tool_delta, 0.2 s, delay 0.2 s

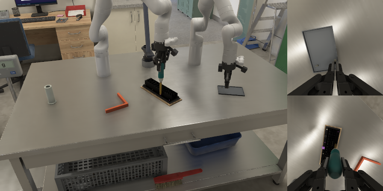R 81 573 1179, 1 100 0, -65 1 -76, 31. L 462 710 1208, 7 100 -2, -34 0 -94, 2. Camera 778, -1 54 84, 100 2 0

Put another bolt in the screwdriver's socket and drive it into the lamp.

R499500508500500500469 L472518485494504558498
